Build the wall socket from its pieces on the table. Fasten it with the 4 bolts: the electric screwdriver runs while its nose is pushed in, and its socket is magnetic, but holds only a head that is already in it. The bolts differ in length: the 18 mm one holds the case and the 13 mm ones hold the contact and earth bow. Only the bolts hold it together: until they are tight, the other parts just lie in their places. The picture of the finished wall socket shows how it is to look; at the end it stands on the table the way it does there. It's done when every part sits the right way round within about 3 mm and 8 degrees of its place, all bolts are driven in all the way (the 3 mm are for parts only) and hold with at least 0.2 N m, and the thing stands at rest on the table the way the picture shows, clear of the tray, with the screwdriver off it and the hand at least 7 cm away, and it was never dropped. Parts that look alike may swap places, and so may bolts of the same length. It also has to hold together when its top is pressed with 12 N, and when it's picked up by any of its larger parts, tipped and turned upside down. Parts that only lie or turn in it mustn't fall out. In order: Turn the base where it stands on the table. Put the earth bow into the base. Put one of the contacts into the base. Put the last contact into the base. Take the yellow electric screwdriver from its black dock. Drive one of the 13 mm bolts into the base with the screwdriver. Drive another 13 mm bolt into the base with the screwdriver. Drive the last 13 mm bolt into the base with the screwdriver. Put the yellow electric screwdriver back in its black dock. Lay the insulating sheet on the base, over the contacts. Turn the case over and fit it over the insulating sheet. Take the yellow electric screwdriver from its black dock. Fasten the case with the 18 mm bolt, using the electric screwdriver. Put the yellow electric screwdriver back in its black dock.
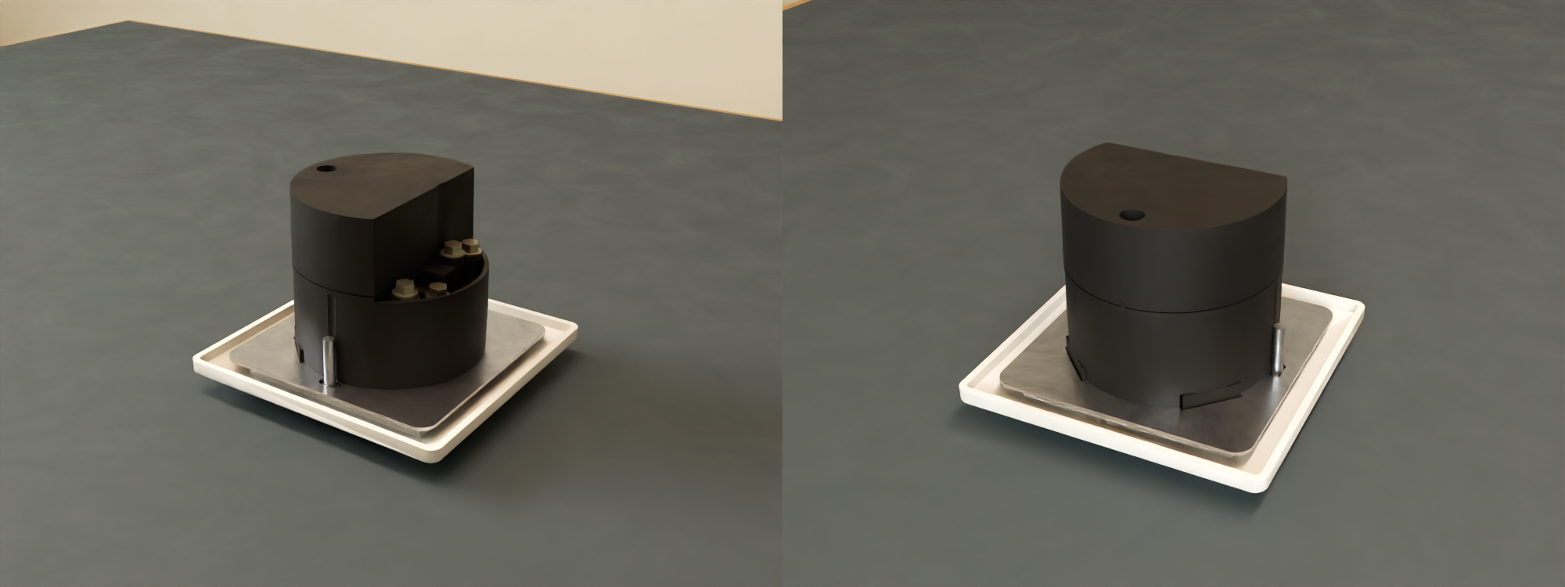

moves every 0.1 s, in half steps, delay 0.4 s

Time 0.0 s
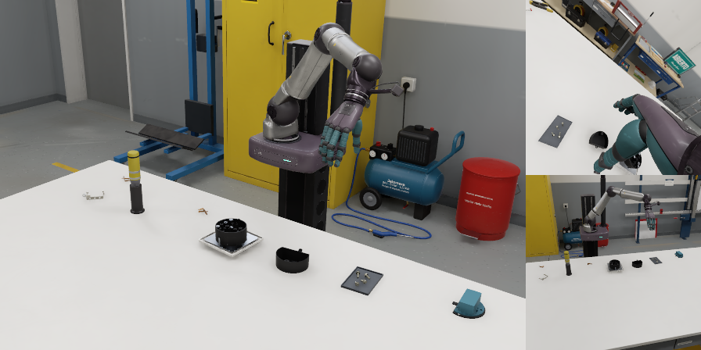C523 R556635610500600500441501419096t515488623i521606624m504606625r487607622l472604602e554579721

R500498503
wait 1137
R497498503
R490502502500502500500
R469512498499506501500
R436528494497512506500e484500488
R398548490497520509500e471498481
R360566492495524511500e457496475
R327584497495528514500e447496471
R308598509495530514500e437496470
R298608525495528514500e427496469
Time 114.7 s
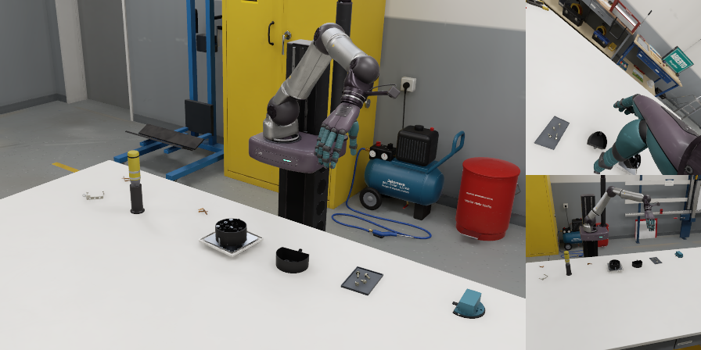C523 R552637609499600500439500421096t515488623i521606624m504606625r487607622l472604602e554579721

R300616543496524513500e420496473
R313622561496516510500e415496479
R336624578497510506500e412494484
R364624588499506499500e412494490
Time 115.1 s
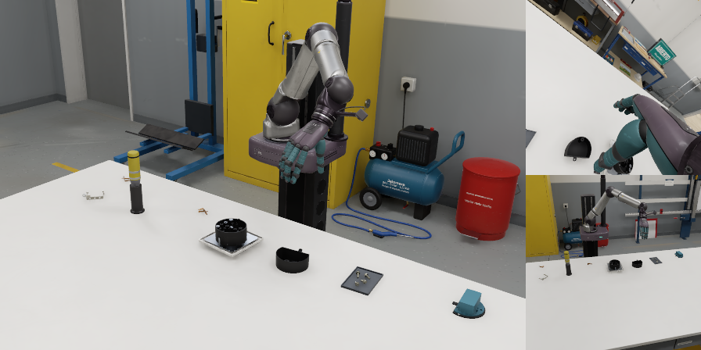C523 R527650608492600498428493431096t515488623i521606624m504606625r487607622l472604602e546579716

R394620598501502493500e415496496
R424612599501498487500e421496501
R448598597504496484500e429496507
R470582588503494483500e438496509
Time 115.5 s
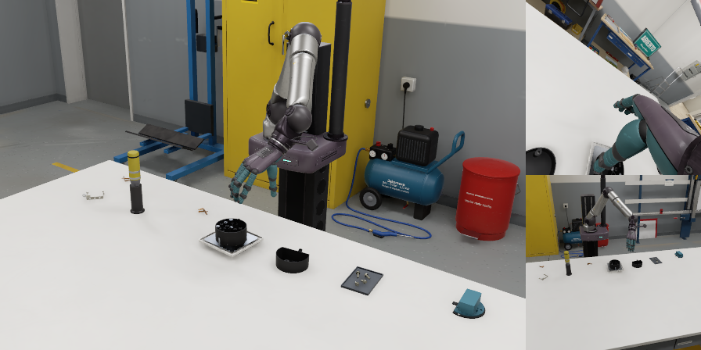C523 R496669615486599497421487440096t515488623i521606624m504606625r487607622l472604602e532578713

R486564578503496483500
R497548561503496486500e462498508
R499530541501498490500
hold
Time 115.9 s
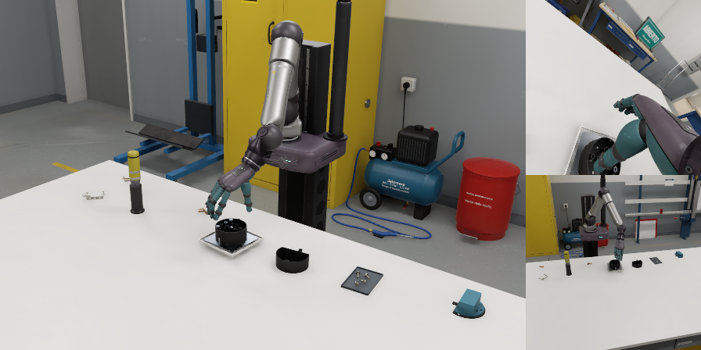C523 R481688630491600498421492440096t515488623i521606624m504606625r487607622l472604602e519577713

hold
R501500504
hold
hold
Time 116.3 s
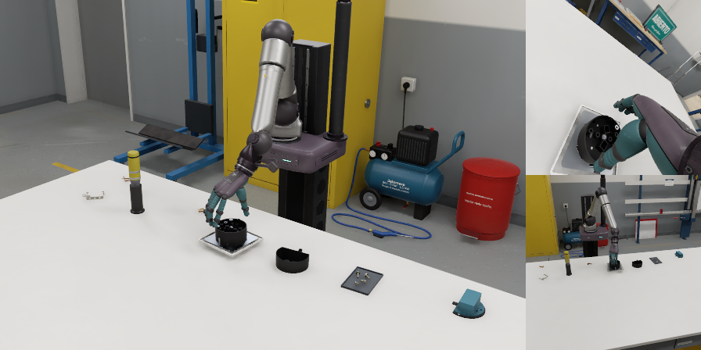C523 R479697641499600500422499438096t515488623i521606624m504606625r487607622l472604602e513576714

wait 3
Ri501500500r500487501l500497502
Ri502500500m501500500r500460494l502476507
Ri502500500m502500500r502439468l506444494
Rm502500500r503450451l507440465
Rr502476457l504463454
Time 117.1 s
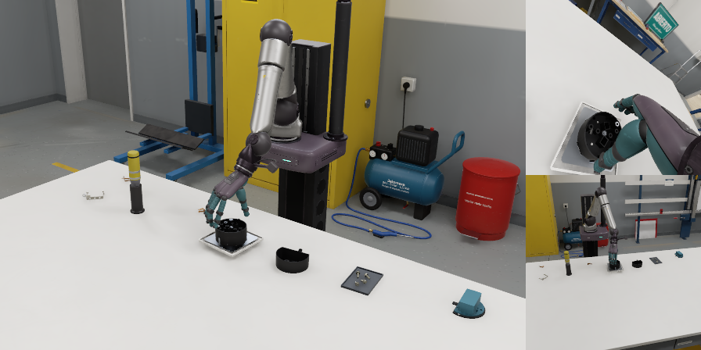C523 R479698642500600500422500438096t515488623i521606624m504606625r487607622l472604602e512576714

Rr501495479l501492468
Rl500501486
Rr500501495l501501494
hold
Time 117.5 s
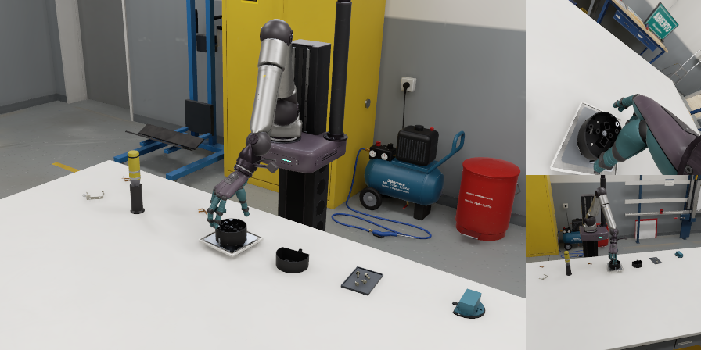C523 R479698642500600500422500438096t515488623i523605624m505606625r488551603l476560605e512576714

Rr500500498
Rr500500499
hold
hold
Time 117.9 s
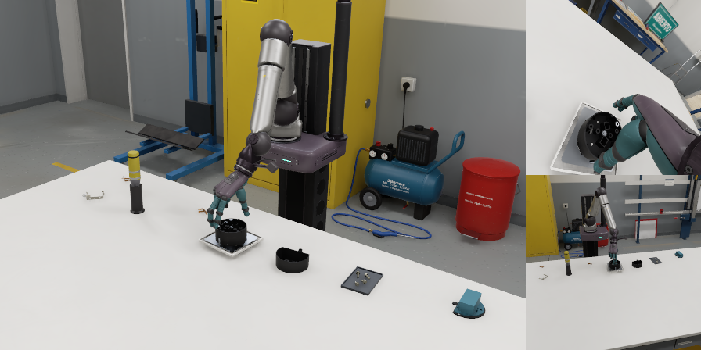C523 R479698642500600500422500438096t515488623i523606624m506606625r490539570l479539561e512576714

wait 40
R500502503
R499506504
R499514504
R499522504
R500526503
R500526503
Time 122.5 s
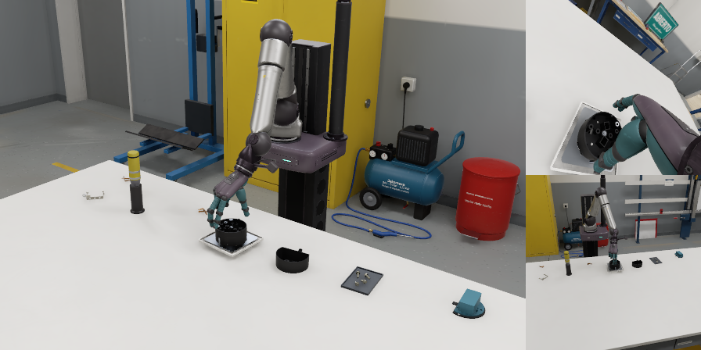C523 R479698642500600500422500438096t515488623i523606624m506606625r490540567l479539559e512576714

R500522503
R500514503
R500508503
hold
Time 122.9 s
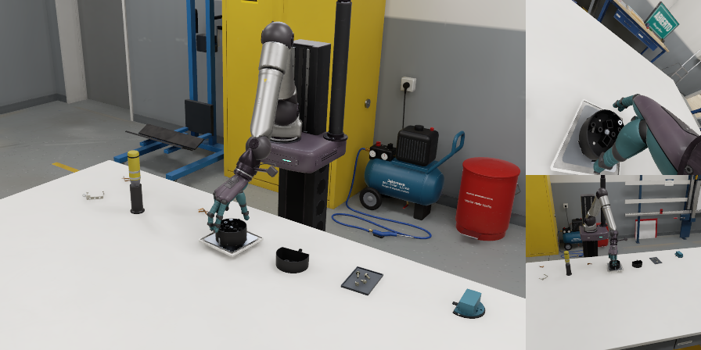C523 R479701642500600500422500438096t515488623i523606624m506606625r490540567l479539559e513578712

hold
hold
hold
hold
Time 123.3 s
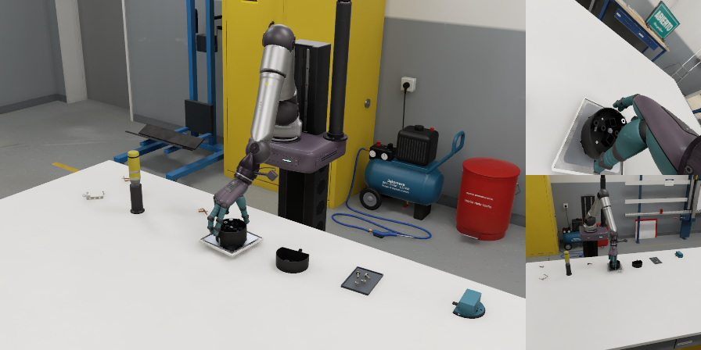C523 R479705642500600500422500438096t515488623i523606624m506606625r490540567l479539559e514580709

Rt500503501i500496501m500496500
Rt500505501i500492501m500495500
Rm500495500
Rt500499500i501495500m500495500
Ri501495500m500495500
Ri500499500m500495500
Rm500495500
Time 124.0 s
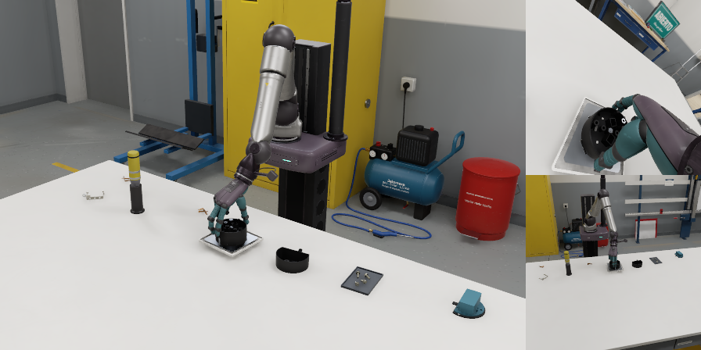C523 R480705642500600500422500438096t515490624i523601625m506603625r490540567l479539559e514580709

Ri500501500m500499500
Rt500514503i500493501m500495500r500500498
Rt500527504i499487501m500489500r500500497l500500498
Rt501538503i499481501m500483499r500500497
Rm500482499r500500497l501500497
Rt501535502i499481501r500500497
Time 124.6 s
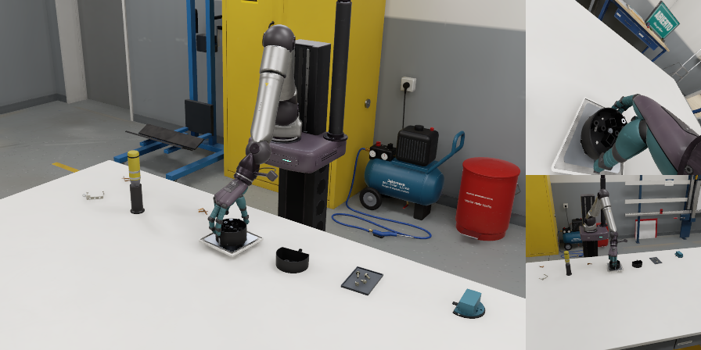C523 R479705642500600500422500438093t515488623i524597625m506597625r490540567l479539559e514580709

Rr500500497l501501498
R500496503r500500497l500500498
R500492503r500500497l500500498
R500488503l500500498
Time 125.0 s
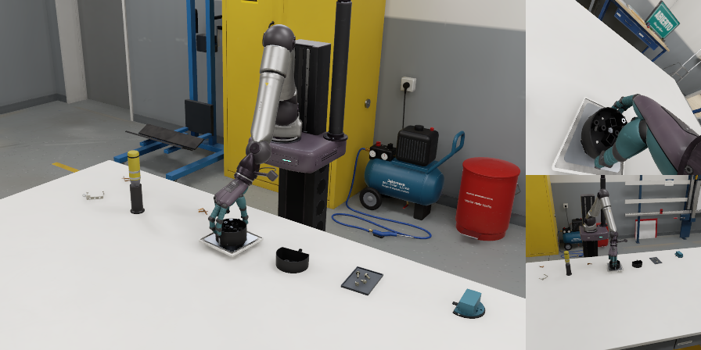C523 R480705642500600500422500438088t515493624i524595625m506596625r490540563l479539557e514580709

R500484503500500500500r500501497l500501498
R500482503l500501498
R500484503
Rr500501499l500501499
hold
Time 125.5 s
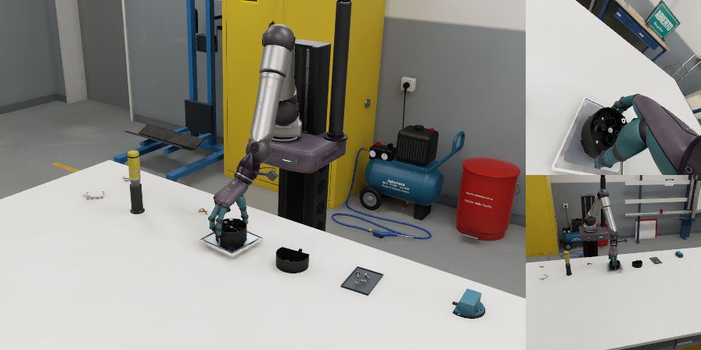C523 R480704642500600500422500438088t516493624i524596625m506596625r490539559l479540554e514579710

R499496501r500502499l500501499
hold
Rt500534502
Rm500482499r499501499
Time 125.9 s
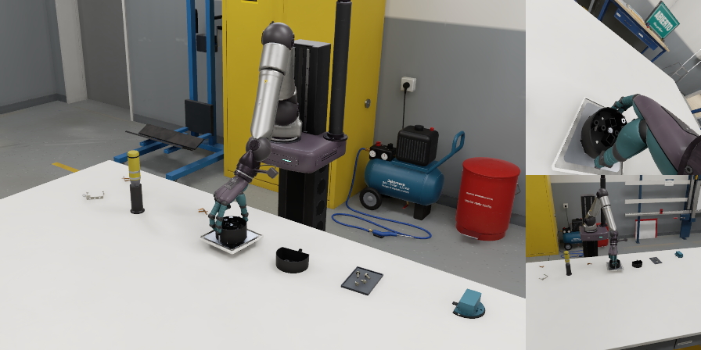C523 R480702642500600500422500438087t515493624i524595625m506596625r490541557l478541552e513578711

hold
Rt501534502
hold
hold
Ri498481501
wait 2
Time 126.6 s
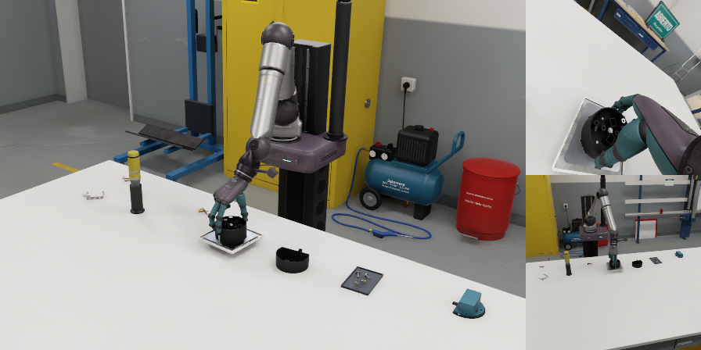C523 R479702642500600500422500438087t515493624i524595625m506596625r490543556l478542551e513578711

hold
hold
hold
hold
Rt502533502
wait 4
R500496503500504500500t500533502
R500496503500512500500
R500496503500520500500
R500496503500530500500
R499496501500536500500
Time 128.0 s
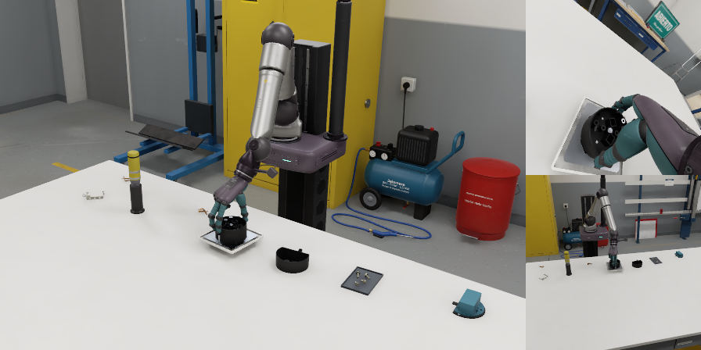C523 R479702642500600500422500438087t516493624i524595625m506596625r490543556l478542551e513578711

R499496501500542500500
R499498501500546500500
R500498503500548500500
R500496503500548500500
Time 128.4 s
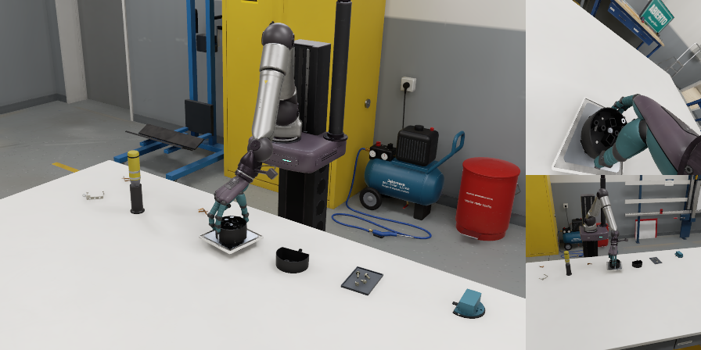C523 R479702642500600500416500445087t516493624i524595625m506596625r490543556l478542551e514579710

R500496503501546499500
R500496503501546499500e495520479
R500496503501546499500
R500496503500548500500
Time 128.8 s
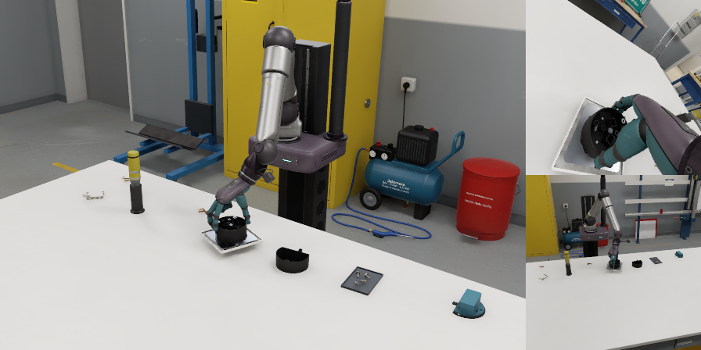C523 R479702642500600500405500467087t516493624i524595625m506596625r490543556l478542551e515581708

R500496503500548500500t500533502
R500496503500548500500
R500498503500546500500
R500496503500546500500
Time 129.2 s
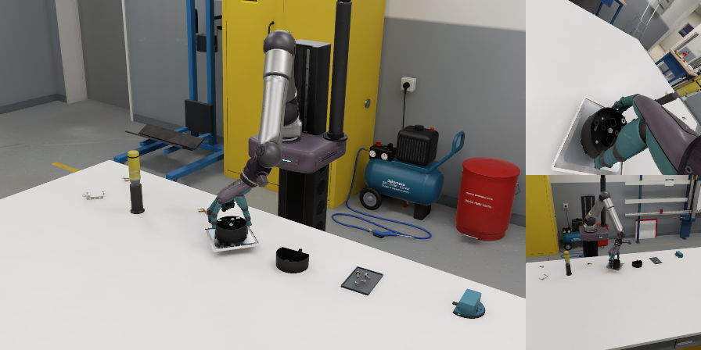C523 R479702642501600500400501493087t516493624i524595625m506596625r490543556l478542551e515583705

R500498503500546500500
R497496503500548500500
R497498503500546500500
R497498503500542500500m501482499
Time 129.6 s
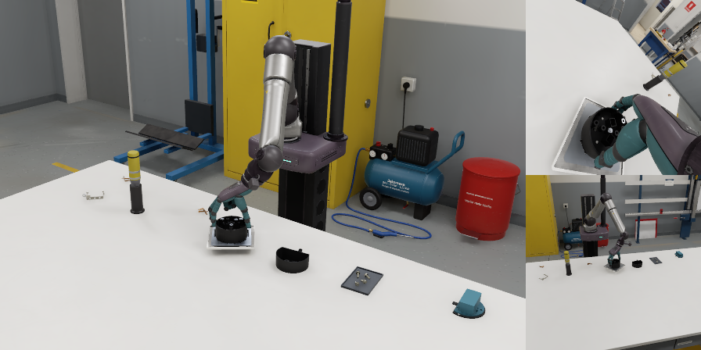C523 R479702642501600500402501520087t515493624i524595625m506596625r490543556l478542551e515587701

R499500504500534500500e487522482
R499500504500526500500
R500502503500518500500
R500502503
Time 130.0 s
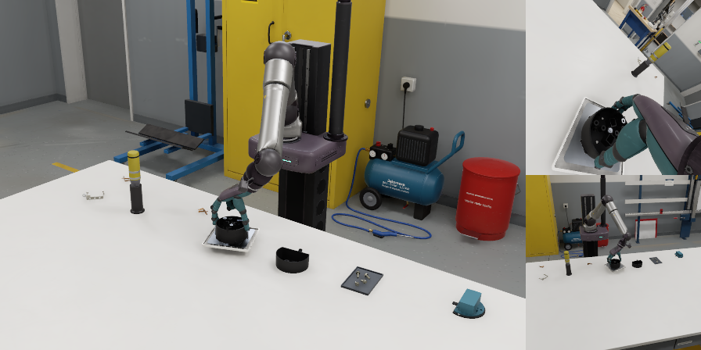C523 R479702642501600500411501545087t515493624i524595625m506596625r490543556l478542551e515591697

Rt500532502
hold
R499498501i498481500
hold
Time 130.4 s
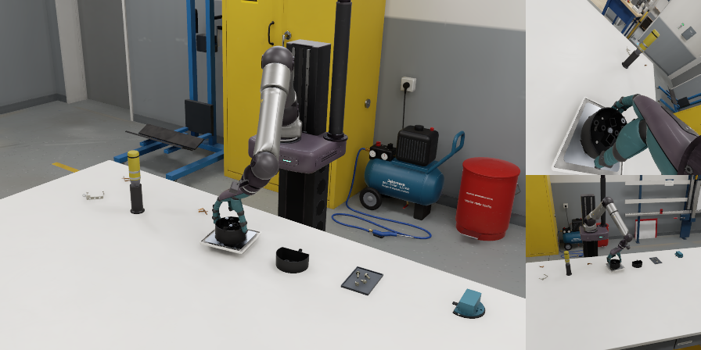C523 R479703643501600500420500559087t515493624i524595626m507596626r490543556l478542551e513593695

hold
hold
hold
hold
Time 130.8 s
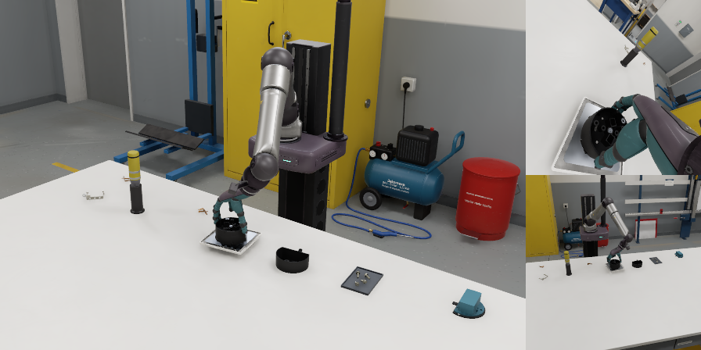C523 R479703643501600500421500561087t515493624i524595626m507596626r490543556l478542551e513594694

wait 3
Rt501533503
hold
hold
Ri498482501m500483499
hold
hold
